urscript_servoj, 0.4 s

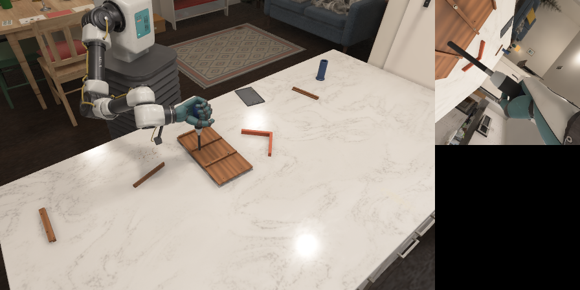R joints 31 39 95 100 -60 -139, 636 -277 228, 96 26 -10, -26 96 -8, 0, tips 35 62 103, 20 36 71, 5 35 70, -9 30 65, -23 37 54. Torso joints 276. Base. Camera 1072 -945 832, -40 62 -67, 85 53 -1
servoj([0.5467, 0.6863, 1.6620, 1.7523, -1.0387, -2.4217])
rq_move(255)
set_thumb([0.035, 0.062, 0.103])
set_index([0.020, 0.036, 0.071])
set_middle([0.005, 0.035, 0.070])
set_ring([-0.009, 0.030, 0.065])
set_little([-0.023, 0.037, 0.054])
set_torso([0.276])
set_base([0.000, 0.000, 0.0000])

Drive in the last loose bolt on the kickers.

servoj([0.5349, 0.7028, 1.6830, 1.7612, -1.0283, -2.4104])
set_thumb([0.035, 0.065, 0.103])
set_index([0.022, 0.044, 0.057])
set_middle([0.006, 0.043, 0.057])
set_ring([-0.010, 0.042, 0.056])
set_little([-0.021, 0.037, 0.054])
set_base([0.049, 0.001, 0.0009])
